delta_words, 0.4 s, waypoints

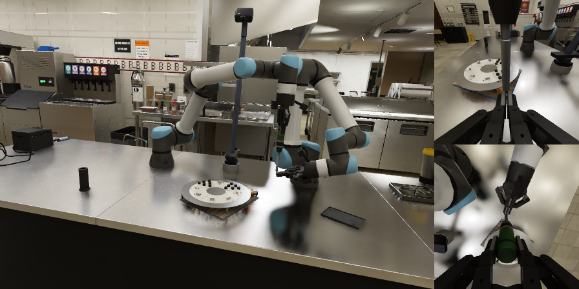R 285 195 1094, -1 100 -1, -2 -1 -100, 30. L 306 395 1087, -90 30 30, 32 0 95, 2. Camera 532, 1 25 97, 100 -5 0

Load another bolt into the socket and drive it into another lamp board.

R left 3 down 1 away 3 tipaway 0 close 30 L up 1 tipaway 0 close 2
